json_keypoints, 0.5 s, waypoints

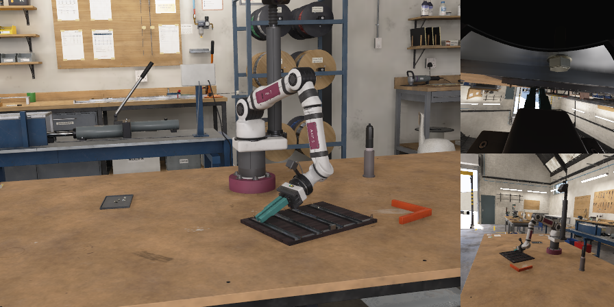R 421 -69 24, 32 -84 -43, 93 36 0, 6. Camera 1698 -378 447, -97 17 -18, 18 98 -3
{"arm": {"points": [382.5, 32.3, 76.4, 408.6, -73.4, 24.4, 433.0, -64.1, 24.2]}}

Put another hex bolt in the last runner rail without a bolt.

{"arm": {"points": [382.7, 31.4, 76.7, 401.7, -76.8, 24.3, 440.1, -62.2, 24.1]}}
